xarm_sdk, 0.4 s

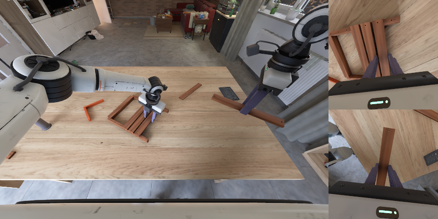R 424 -314 258, -1 0 -100, 83 -56 -1, 35. L 532 86 44, 10 19 -98, -47 -85 -21, 40. Base. Head 0 50. Camera 147 0 576, 64 0 -77, 0 -100 0
right.set_servo_cartesian([423.6, -314.1, 258.0, -179.7, 0.1, 55.8])
right.set_gripper_position(231)
left.set_servo_cartesian([531.5, 86.3, 43.5, -167.7, 0.0, -29.0])
left.set_gripper_position(266)
base.move(0.0, 0.0, 0.0)
head.move(-0.1, 50.0)

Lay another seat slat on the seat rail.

right.set_servo_cartesian([423.6, -314.1, 258.2, -179.8, 0.0, 55.8])
right.set_gripper_position(165)
left.set_servo_cartesian([532.3, 87.8, 45.1, -167.7, 0.0, -29.0])
